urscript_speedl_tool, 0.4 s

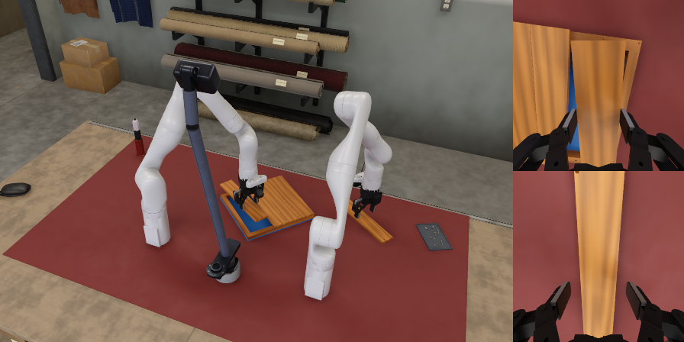R 476 1267 1407, 0 100 0, 86 0 52, 77. L -12 1226 1410, 3 100 -3, -84 1 -54, 59. Camera 2074, 1 60 80, 100 -1 0

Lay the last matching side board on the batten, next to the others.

speedl(in_tool([0.000, 0.000, 0.000, 0.00, 0.00, 0.00]), a=5) # right
rq_move(25) # right
speedl(in_tool([0.048, -0.044, 0.051, 0.15, -0.04, 0.26]), a=5) # left
rq_move(92) # left
